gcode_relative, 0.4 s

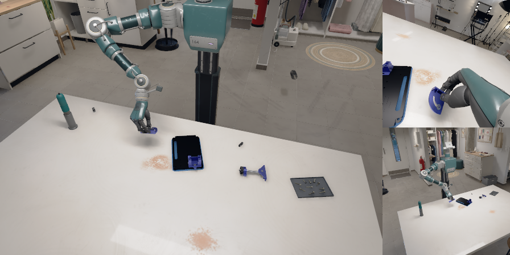R 451 -152 98, 8 32 -94, 99 -16 3, 0, tips 15 40 124, 24 54 126, 6 54 125, -11 43 56, -22 42 51. Base. Camera 1220 302 886, -71 -22 -66, -30 95 0

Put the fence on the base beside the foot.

G91 G1 X-0.4 Y19.6 Z7.0 A-0.8 B-5.1 C15.6 S0.0
